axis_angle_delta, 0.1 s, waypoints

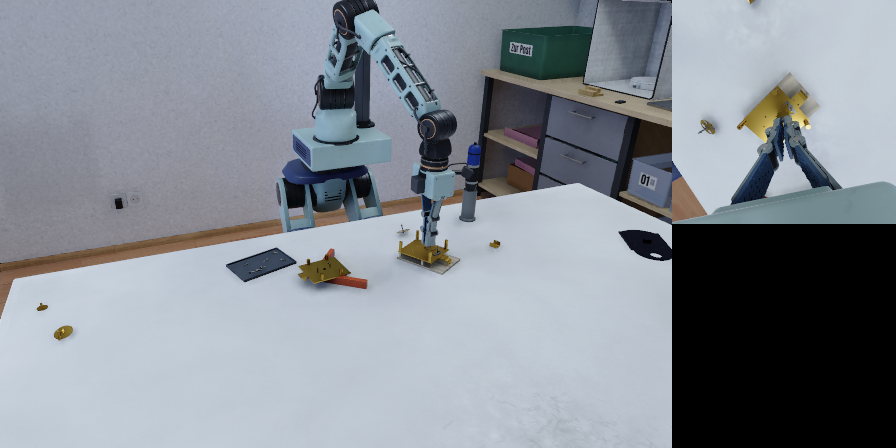R 561 48 66, 0 0 -100, 100 3 0, 3. Base. Camera 1587 -565 663, -85 31 -43, 34 94 -1

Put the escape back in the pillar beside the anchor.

position: -0.1 0.0 -0.2; rotation: 0.66 -0.35 -0.67 0.2; gripper: 0.0
base: 0.0 0.0 0.0
